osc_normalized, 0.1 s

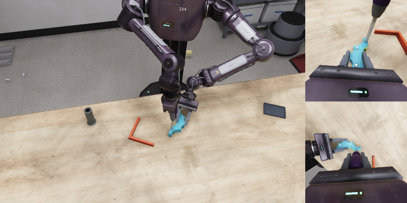R 595 58 171, 3 16 -99, 98 -20 0, 29. L 543 99 38, 81 -17 -56, -20 -98 1, 37. Base. Camera 1269 67 1108, -61 -10 -79, -16 99 0

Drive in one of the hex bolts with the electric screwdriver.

[0.000, 0.000, 0.000, 0.000, 0.000, 0.000, 1.00, 0.000, 0.000, 0.000, 0.000, 0.000, 0.000, 0.49, 0.000, 0.000, 0.000]
